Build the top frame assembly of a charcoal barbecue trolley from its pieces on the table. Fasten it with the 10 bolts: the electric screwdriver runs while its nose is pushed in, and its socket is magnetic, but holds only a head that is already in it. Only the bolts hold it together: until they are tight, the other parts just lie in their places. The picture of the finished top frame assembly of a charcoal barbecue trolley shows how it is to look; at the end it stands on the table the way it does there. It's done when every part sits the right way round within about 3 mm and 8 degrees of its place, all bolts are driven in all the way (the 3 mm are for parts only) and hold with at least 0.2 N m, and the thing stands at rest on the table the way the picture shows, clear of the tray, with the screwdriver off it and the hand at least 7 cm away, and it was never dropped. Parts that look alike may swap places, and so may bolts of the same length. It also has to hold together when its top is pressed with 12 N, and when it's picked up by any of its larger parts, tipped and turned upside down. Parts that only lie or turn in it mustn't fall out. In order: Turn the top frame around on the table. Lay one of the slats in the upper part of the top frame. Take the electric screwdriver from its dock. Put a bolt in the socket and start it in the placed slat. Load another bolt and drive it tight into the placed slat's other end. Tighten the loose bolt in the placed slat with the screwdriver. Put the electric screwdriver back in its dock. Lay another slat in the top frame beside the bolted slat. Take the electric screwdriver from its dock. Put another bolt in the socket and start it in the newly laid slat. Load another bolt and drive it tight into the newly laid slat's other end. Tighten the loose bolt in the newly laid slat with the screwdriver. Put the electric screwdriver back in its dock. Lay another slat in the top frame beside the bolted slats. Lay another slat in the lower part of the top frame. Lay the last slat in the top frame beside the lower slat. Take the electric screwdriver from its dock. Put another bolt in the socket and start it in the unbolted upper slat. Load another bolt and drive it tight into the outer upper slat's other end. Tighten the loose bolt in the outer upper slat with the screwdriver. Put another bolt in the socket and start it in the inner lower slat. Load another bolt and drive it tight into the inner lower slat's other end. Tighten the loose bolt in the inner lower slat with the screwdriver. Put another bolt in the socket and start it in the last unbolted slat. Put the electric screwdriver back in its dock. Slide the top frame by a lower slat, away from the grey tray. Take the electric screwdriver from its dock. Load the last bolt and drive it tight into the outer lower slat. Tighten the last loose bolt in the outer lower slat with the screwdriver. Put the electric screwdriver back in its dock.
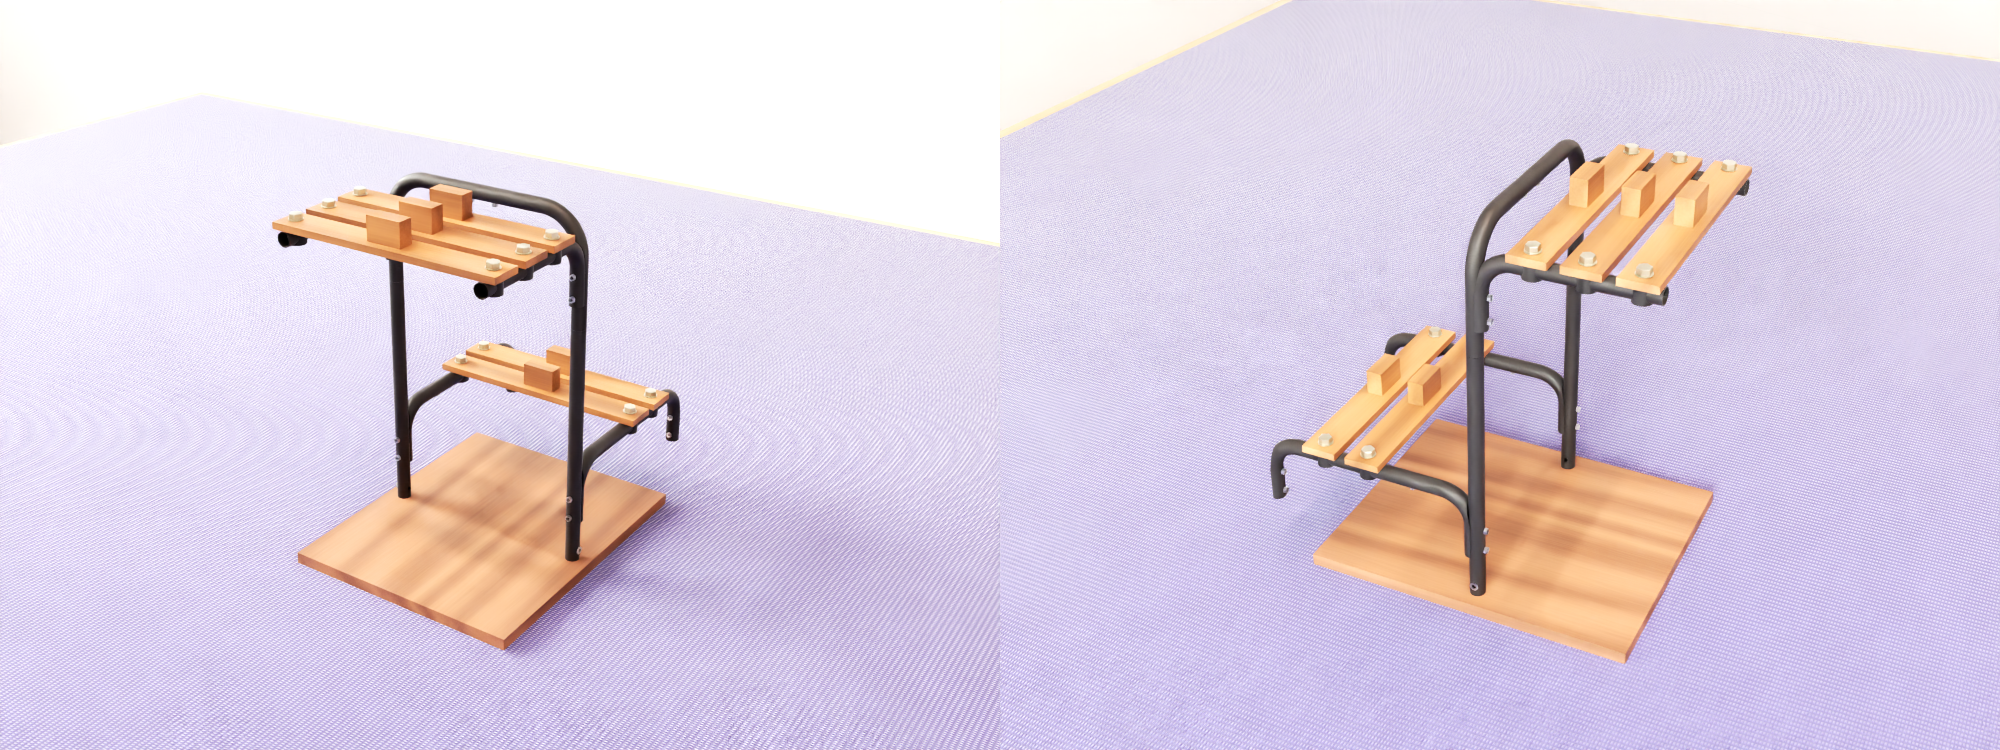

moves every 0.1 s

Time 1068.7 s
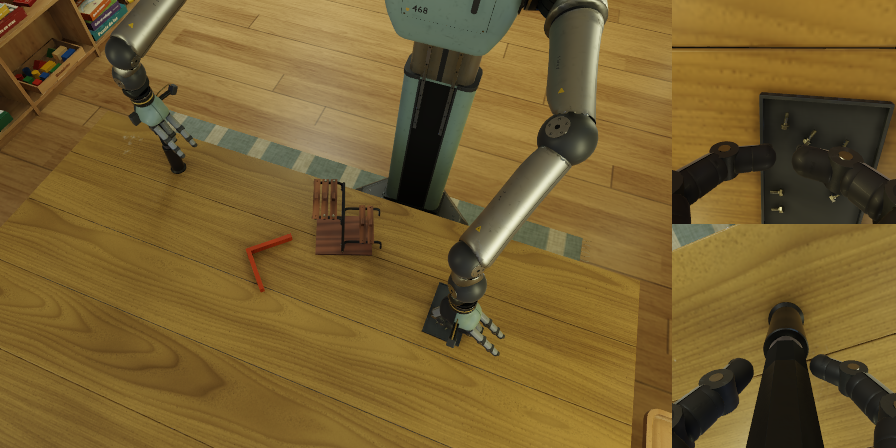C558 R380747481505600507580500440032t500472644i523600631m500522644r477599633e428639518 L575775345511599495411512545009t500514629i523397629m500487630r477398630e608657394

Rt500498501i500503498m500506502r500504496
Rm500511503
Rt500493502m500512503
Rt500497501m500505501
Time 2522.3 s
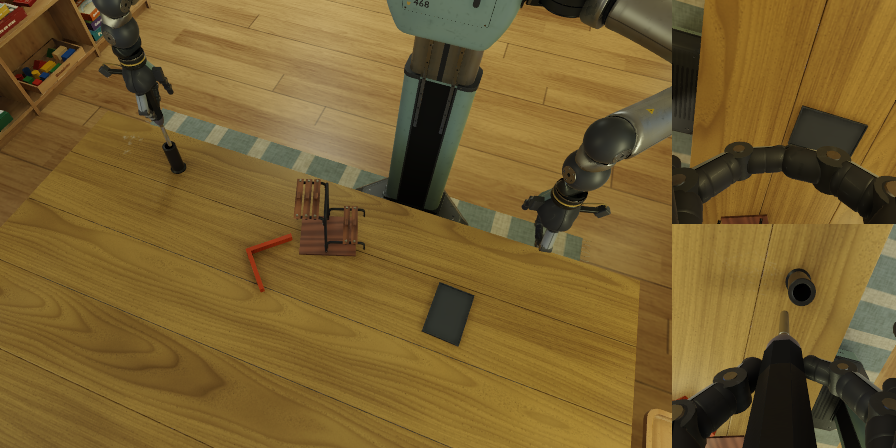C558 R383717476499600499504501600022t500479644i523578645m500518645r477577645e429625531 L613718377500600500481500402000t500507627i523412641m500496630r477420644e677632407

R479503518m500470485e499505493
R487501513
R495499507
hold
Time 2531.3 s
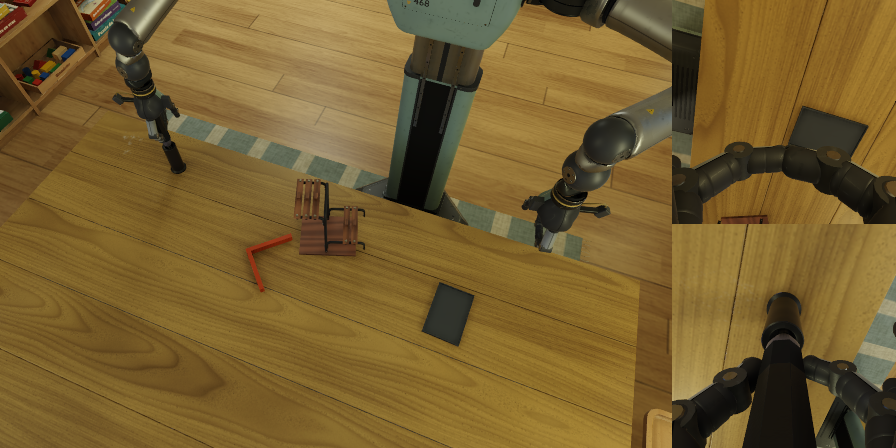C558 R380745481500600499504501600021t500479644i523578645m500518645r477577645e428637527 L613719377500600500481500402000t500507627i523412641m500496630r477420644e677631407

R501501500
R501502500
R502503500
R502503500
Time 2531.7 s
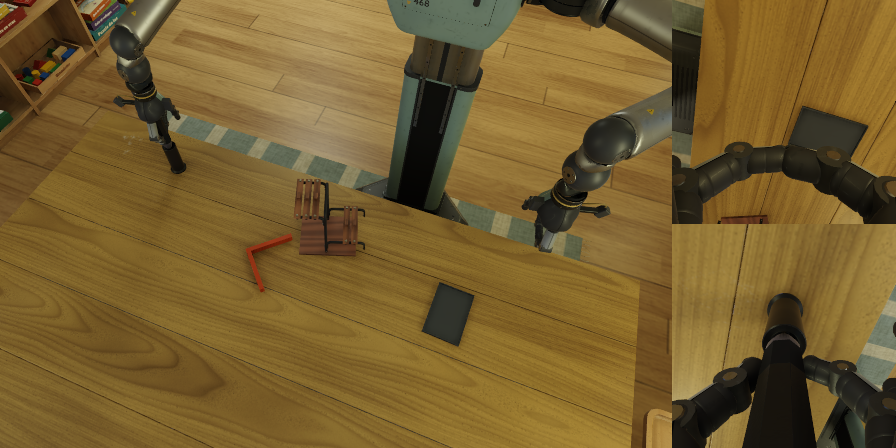C558 R380747481500600499504501600021t500479644i523578645m500518645r477577645e428637526 L613719377500600500481500402000t500507627i523412641m500496630r477420644e677631407

R502501501
hold
R501498501
hold
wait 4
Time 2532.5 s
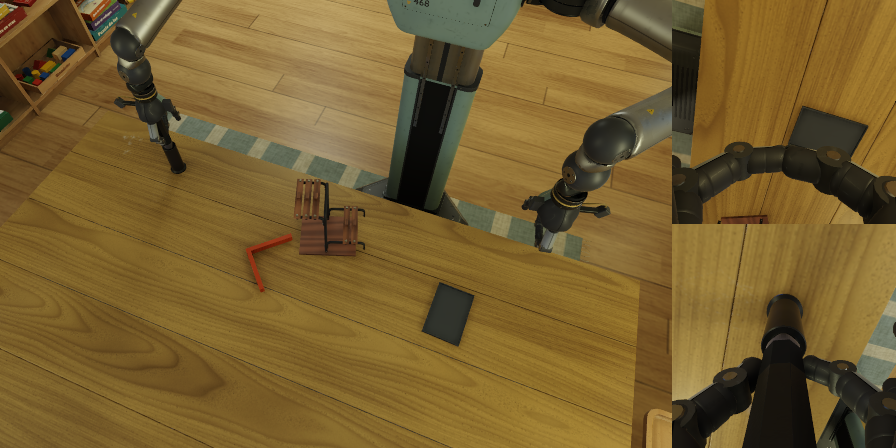C558 R380747481500600499504501600021t500479644i523578645m500518645r477577645e428638525 L613719377500600500481500402000t500507627i523412641m500496630r477420644e677631407

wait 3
R502498501
hold
R502499501
hold
R501499500
R501499500
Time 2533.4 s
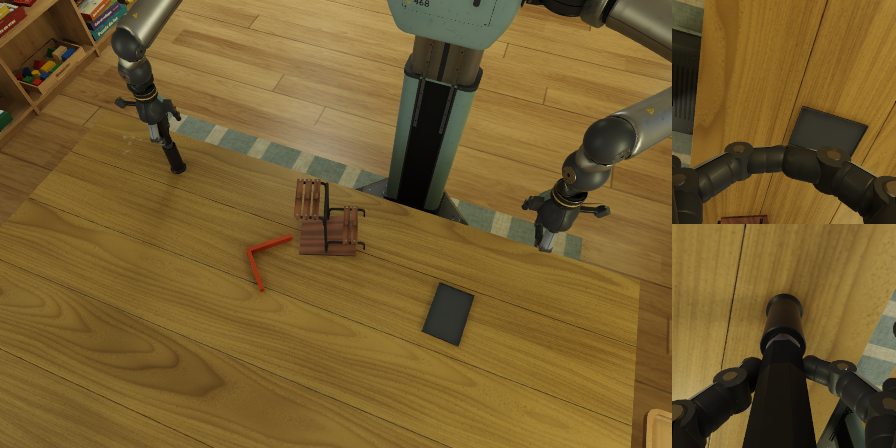C558 R380748481500600499504501600021t500479644i523578645m500518645r477577645e428638525 L613719377500600500481500402000t500507627i523412641m500496630r477420644e677631407

hold
R501499501
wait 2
R501498501m500471485
hold
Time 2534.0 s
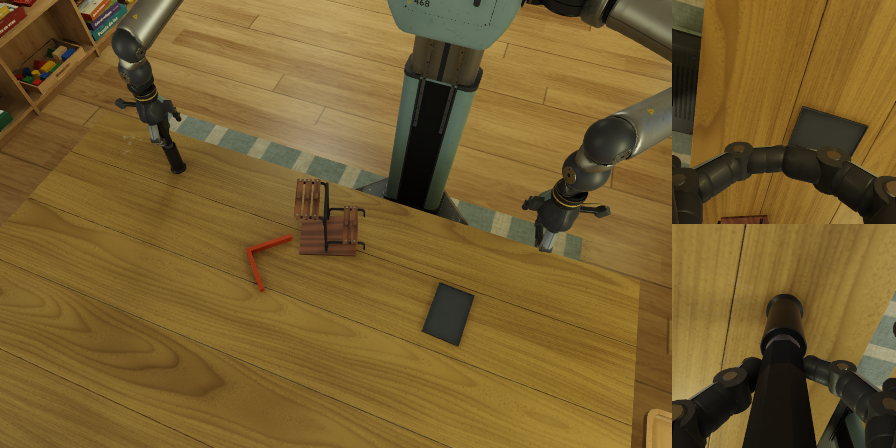C558 R380748481500600499504501600021t500479644i523578645m500518645r477577645e428638525 L613719377500600500481500402000t500507627i523412641m500496630r477420644e677631407

Re501508499
Le498500499
hold
hold
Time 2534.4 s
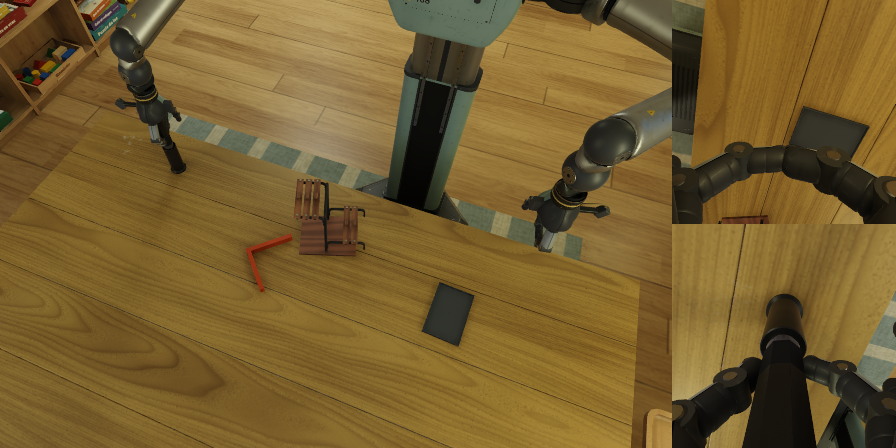C558 R380748481500600499504501600021t500479644i523578645m500518645r477577645e429640526 L613719378500600501481500402000t500507627i523412641m500496630r477420644e677631407

hold
hold
hold
hold
hold
hold
hold
Rt500520492
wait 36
Rt500514495i500499500m500477490
Rt500510497m500483494
R501499501t500505498m500492497
R501499501501500500500t500501500i500501500m500499500
Rt500500499m500500499
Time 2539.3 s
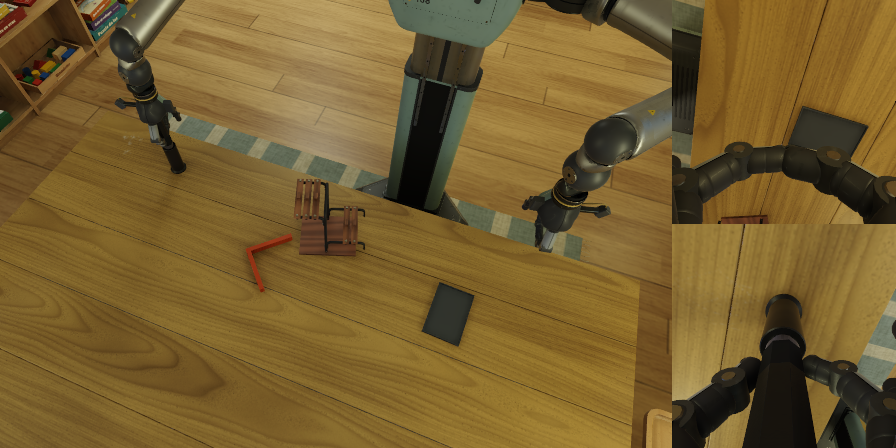C558 R380748481500600499504501600024t500477645i523578645m500519645r477577645e429640525 L613719377500600500481500402000t500507627i523412641m500496630r477420644e677631407

Rm500500499
Rt500500499m500500499
hold
Rt500496500m500504500
R502498500t500495500i500510494m500504501r500511495
R501493501t500494500i500512493m500505501r500512494
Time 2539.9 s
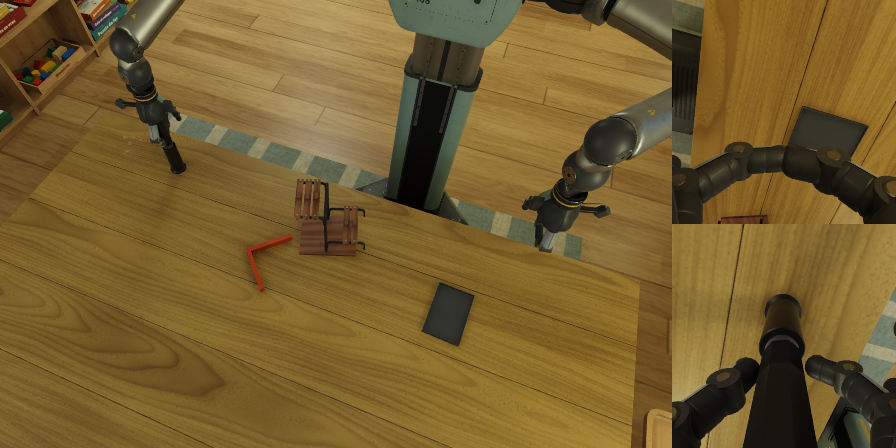C558 R380748481500600500504500600031t500474644i523580644m500523645r477580644e429640525 L613719377500600500481500402000t500507627i523412641m500496630r477420644e677631407

R501486501t500497500i500514492r500514492
R500475501t500497500i500512492m500506501r500513491
R500465501i500511492m500504501r500512491
R500457501t500496501i500508493m500506501r500509493
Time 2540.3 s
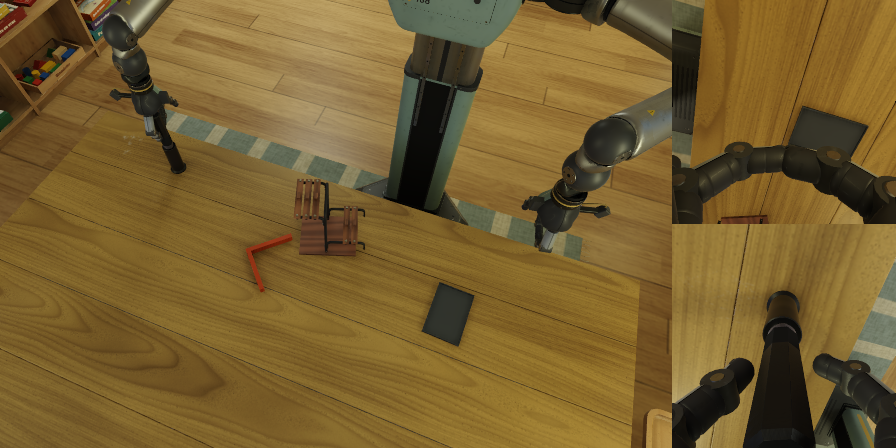C558 R379738482500600499504501600040t500470644i523596634m500528646r477597634e429637529 L613719377500600500481500402000t500507627i523412641m500496630r477420644e677631407

R500453501i500506495m500503500
R499454501t500496500m500504500
R499460502t500498500m500502500r500501499
R499469501t500497500m500503500r500501499
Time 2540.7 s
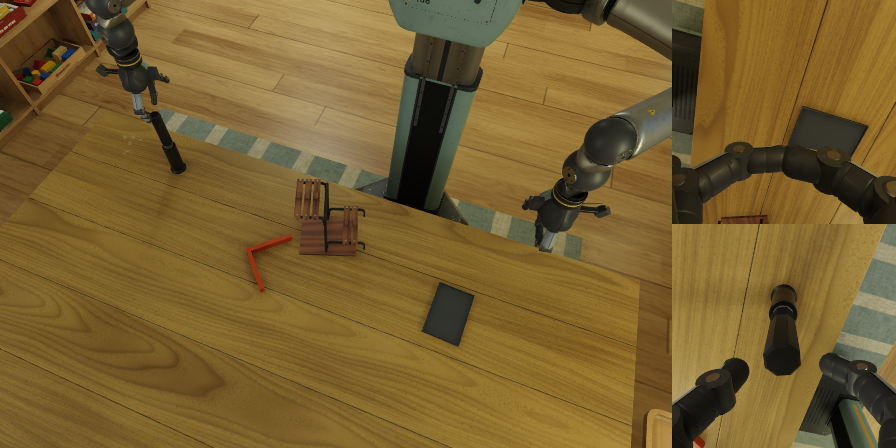C558 R378719482500600499504501600048t500466645i523602629m500532647r477602630e429632533 L613719377500600500481500402000t500507627i523412641m500496630r477420644e677631407

R499480501t500494500m500506500e499491495
R499488500t500491500m500509500 Le499500499
Rt500491500m500509500e499496495
Le499503499
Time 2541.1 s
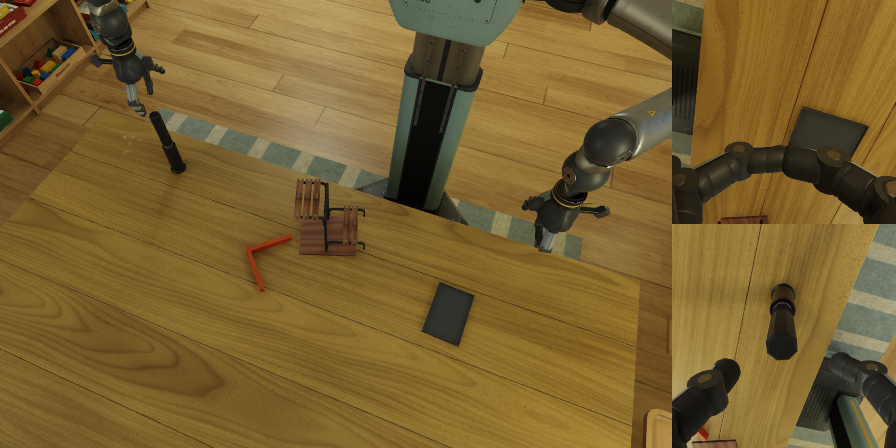C558 R378714482500600500504500600063t500459645i523602629m500540647r477602629e429630532 L613719378500600501481501402000t500507627i523412641m500496630r477420644e677631407

Re500497497
hold
hold
Rt500499500
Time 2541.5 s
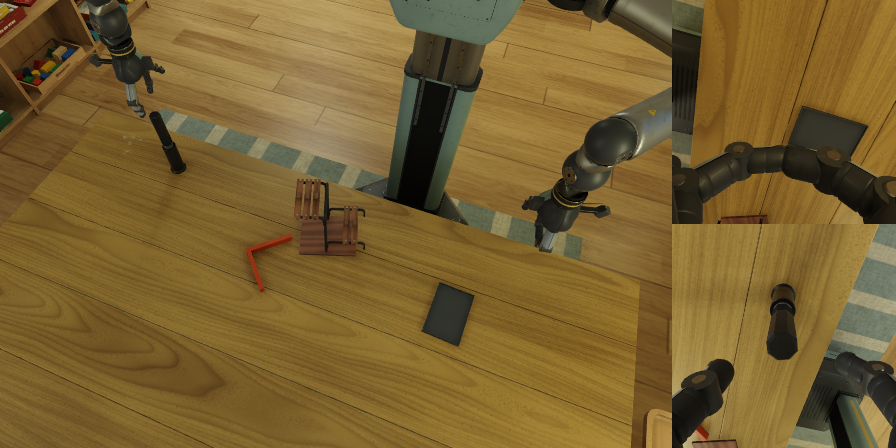C558 R378714482500600500504500600069t500456645i523602629m500543647r477602629e429629532 L613719377500600500481500402000t500507627i523412641m500496630r477420644e677630407

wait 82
Lt500499500i500497498m500502498r500499500
Lt500509504i500493495m500491504r500491496
Lt500522508i500493495m500475508r500486492
Lt500526509i500489491m500468508r500484489
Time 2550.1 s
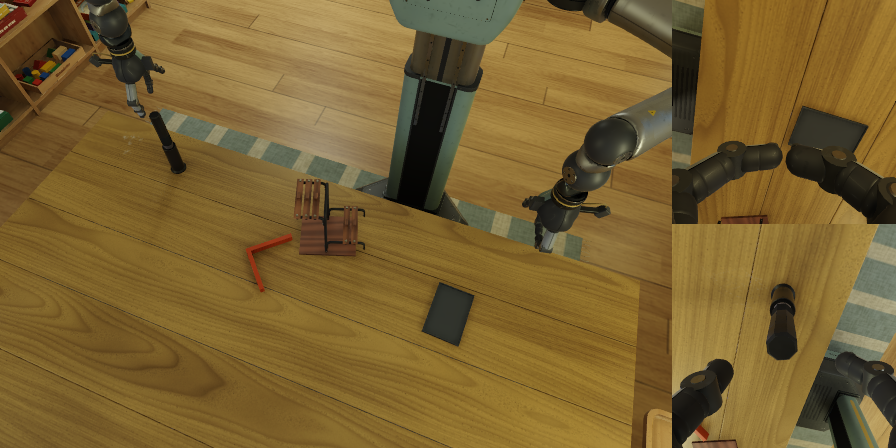C558 R378714482500600500504500600069t500456645i523602629m500543647r477602629e429629532 L613719377500600500481500402010t500514631i523407637m500487634r477412640e677630407

Lt500524506r500487491
Lt500517502i500493494r500490492
Li500496496
Lt500505500i500496496
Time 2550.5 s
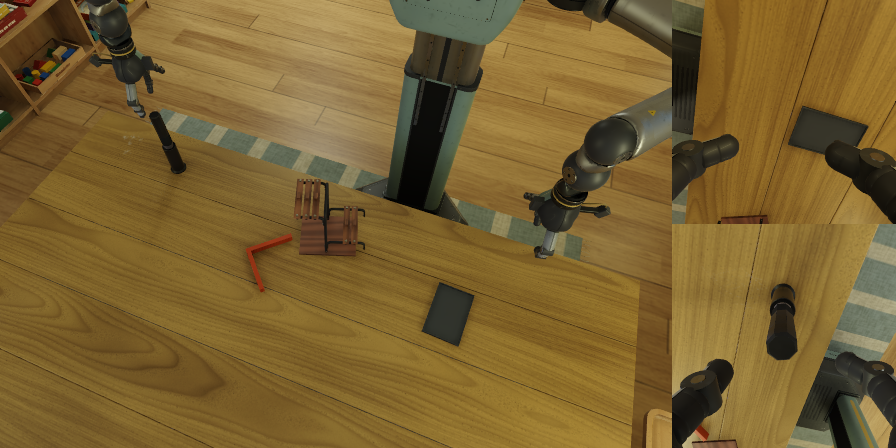C558 R378714482500600500504500600069t500456645i523602629m500543647r477602629e429629532 L613719377500600500481500402057t500537636i523401632m500463638r477399630e677630407

Li500496496
Li500498498
hold
hold
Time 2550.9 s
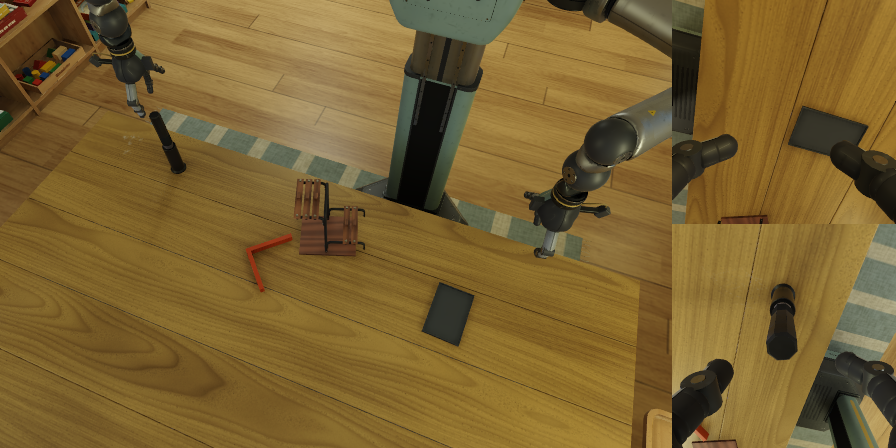C558 R378714482500600500504500600069t500456645i523602629m500543647r477602629e429629532 L613719377500600500481500402059t500539637i523402634m500462638r477397629e677630407

Li500498498
hold
hold
hold
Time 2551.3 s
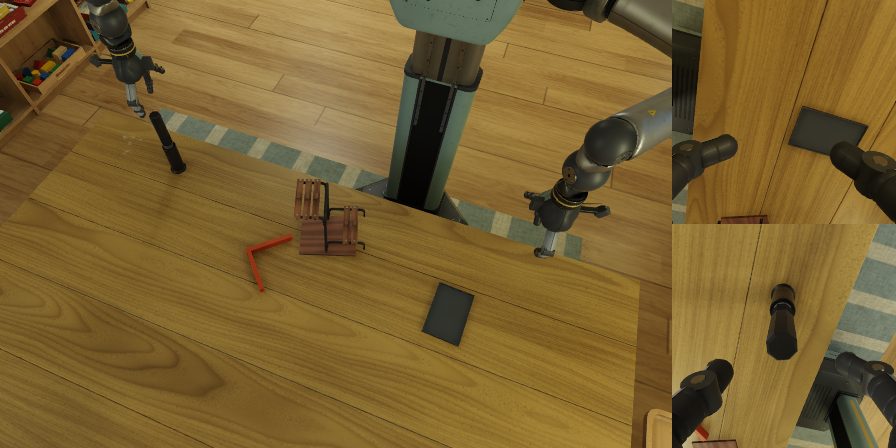C558 R378714482500600500504500600069t500456645i523602629m500543647r477602629e429629532 L613719377500600500481500402059t500539637i523404635m500462638r477397629e677630407

done
